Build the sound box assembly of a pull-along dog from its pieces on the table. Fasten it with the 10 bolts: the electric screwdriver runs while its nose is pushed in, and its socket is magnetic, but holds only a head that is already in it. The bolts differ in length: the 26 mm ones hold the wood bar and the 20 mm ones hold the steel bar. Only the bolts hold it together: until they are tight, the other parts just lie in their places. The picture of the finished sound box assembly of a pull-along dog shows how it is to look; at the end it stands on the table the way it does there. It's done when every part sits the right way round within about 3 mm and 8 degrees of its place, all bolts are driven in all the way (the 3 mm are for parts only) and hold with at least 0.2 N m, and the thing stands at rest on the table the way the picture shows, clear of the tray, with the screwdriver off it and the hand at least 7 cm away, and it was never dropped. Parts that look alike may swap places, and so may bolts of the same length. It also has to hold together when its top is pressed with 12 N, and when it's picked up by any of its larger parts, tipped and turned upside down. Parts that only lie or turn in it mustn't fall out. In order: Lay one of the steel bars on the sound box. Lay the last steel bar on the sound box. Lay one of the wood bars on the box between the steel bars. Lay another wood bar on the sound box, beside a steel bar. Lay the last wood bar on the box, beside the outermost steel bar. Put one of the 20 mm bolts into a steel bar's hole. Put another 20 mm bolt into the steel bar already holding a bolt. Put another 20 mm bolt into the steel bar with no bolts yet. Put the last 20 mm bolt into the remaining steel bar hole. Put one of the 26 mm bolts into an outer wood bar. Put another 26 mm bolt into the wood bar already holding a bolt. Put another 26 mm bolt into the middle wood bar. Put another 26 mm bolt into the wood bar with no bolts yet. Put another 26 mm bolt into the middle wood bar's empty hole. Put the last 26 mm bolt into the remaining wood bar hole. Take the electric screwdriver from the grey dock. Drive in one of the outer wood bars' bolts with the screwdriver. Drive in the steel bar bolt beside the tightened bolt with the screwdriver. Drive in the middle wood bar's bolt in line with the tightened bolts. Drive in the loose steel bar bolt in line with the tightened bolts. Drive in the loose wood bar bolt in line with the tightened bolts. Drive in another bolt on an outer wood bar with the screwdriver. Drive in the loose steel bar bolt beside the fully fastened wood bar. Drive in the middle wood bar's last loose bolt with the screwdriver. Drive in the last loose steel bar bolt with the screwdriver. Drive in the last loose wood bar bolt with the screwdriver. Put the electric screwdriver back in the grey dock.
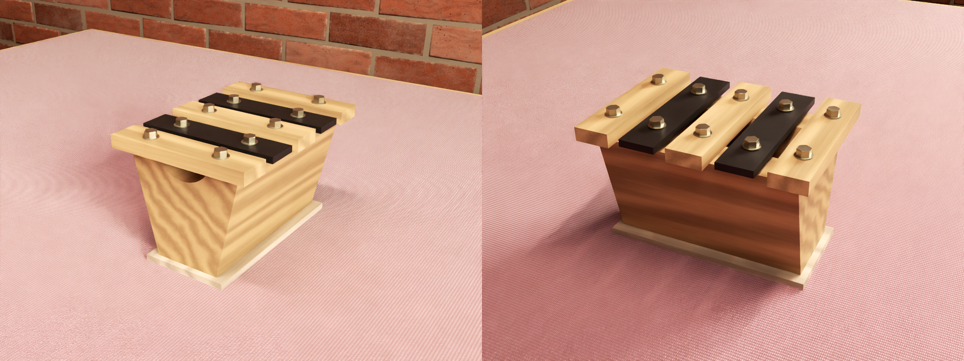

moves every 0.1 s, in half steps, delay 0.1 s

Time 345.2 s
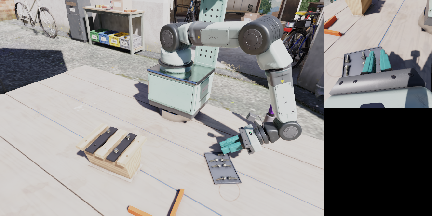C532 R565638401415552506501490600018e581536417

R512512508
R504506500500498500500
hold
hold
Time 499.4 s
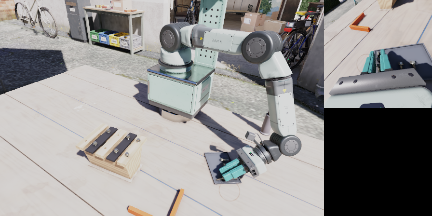C532 R560644373415549482484509598018e586546420

R500502500
R500500500500500500482
hold
hold
hold
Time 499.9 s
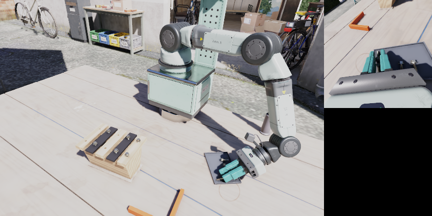C532 R560645373415549482484509598018e586547420

hold
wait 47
R500496498
R500490498
R500480498
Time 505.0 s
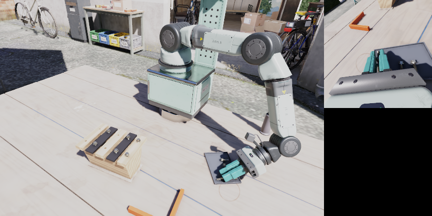C532 R560644373415549482484509598014e586547420

R496472500500500498500
R482462503502502492500
R466456507505504486500
R446450510505508478500
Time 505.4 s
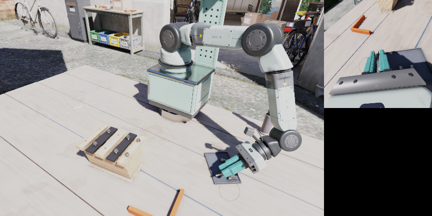C532 R558638373417553483485509598014e585540420

R429452513505510470500
R417454515505510466500
R415456517505510464500
R411458519505512464500
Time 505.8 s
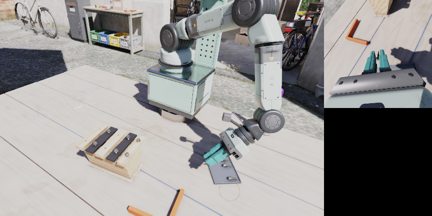C532 R543628376429570489493509599014e572518418

R411460519505512464500
R411458519503512462500
R415458519503512462500
R415458521501512462500
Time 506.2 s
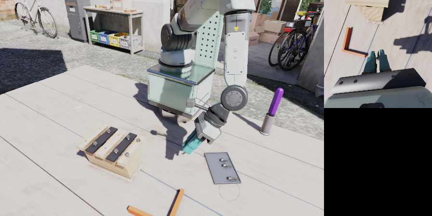C532 R523619381452588496505507600014e544495420

R411456521501512462500
R409454521499512462500
R411458523497512462500
R411464523497512462500
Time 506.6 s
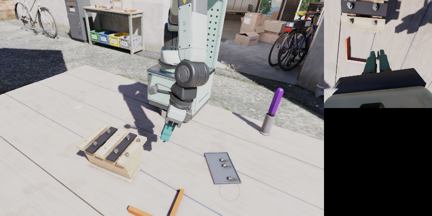C532 R507611385474597498513505599014e523485426

R413472521497512464500e386480554
R409480521495512462500e396492550
R407490523493512460500e390504548
R403504526493514460500
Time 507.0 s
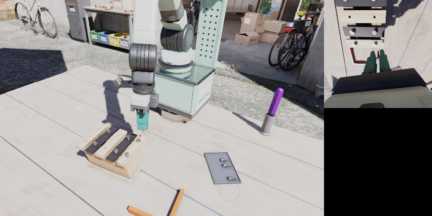C532 R489605390500600496523504597014e499480438

R405514529491514460500
R421522525491512466500
R435526520493510472500
R456528512495506482500
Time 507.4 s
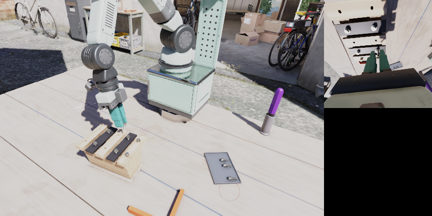C532 R471608395526596489533502594014e473486449

R474526507496504490500
R488520504
R496514502
hold
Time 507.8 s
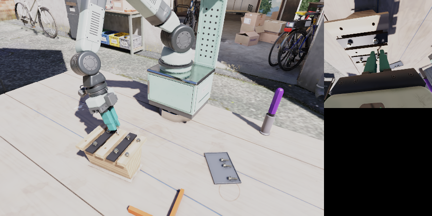C532 R466613397532594486536502593014e463493452

R500502500
hold
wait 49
R500504498504500498500
R500506496506500496500
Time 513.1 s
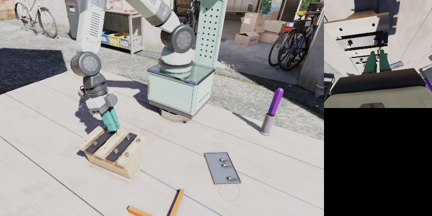C532 R466613397532594486536502593014e463493452

R500508498
R500508500502500500500
R502512502
R500500500500500500500
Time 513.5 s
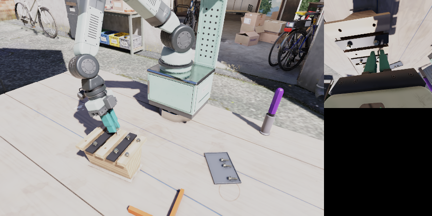C532 R466614396533594488535499594014e462495450

hold
hold
hold
hold
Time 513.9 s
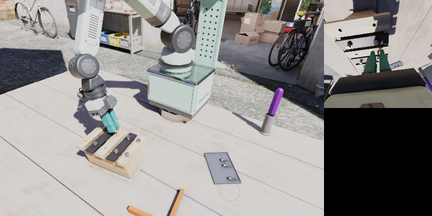C532 R466614396533594489535499594014e462495450

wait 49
R502500502500500502500
R502500504496500504500
R500500502492500506500
R498504500
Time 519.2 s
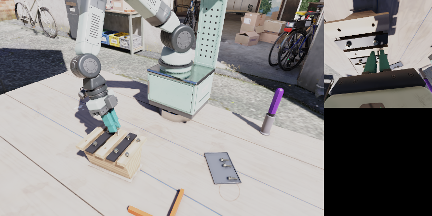C532 R466614397532594487535501593014e463494451

R500508500
R500510500
R500500500
hold
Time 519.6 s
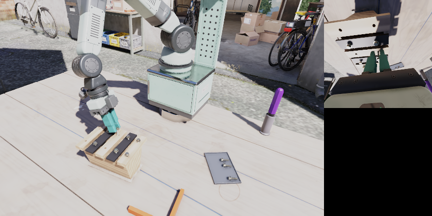C532 R466615397531594485535503593014e462494452

hold
hold
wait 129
R500500500502500498500
R500498500504500496500
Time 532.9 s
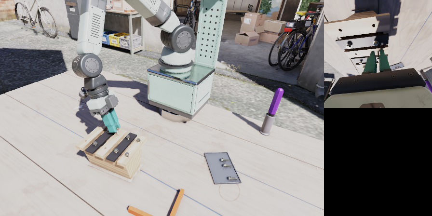C532 R466615397531594485535503593014e462494452

R502498498504500494500
R502498498504500496500
hold
R500498500
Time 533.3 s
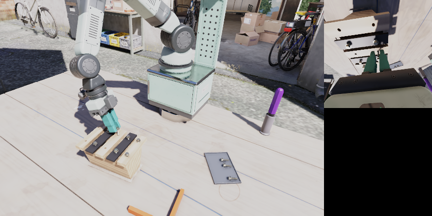C532 R466614397533593488535500594014e462495451

hold
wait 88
R500502500
R500506500
R500508500
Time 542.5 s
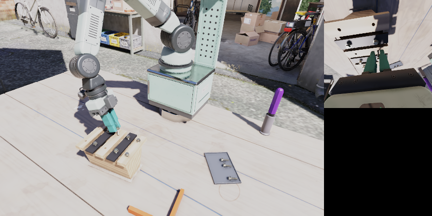C532 R466614397533593488535499593014e462495451

R500508500
R500508500
R500508500
R500510500
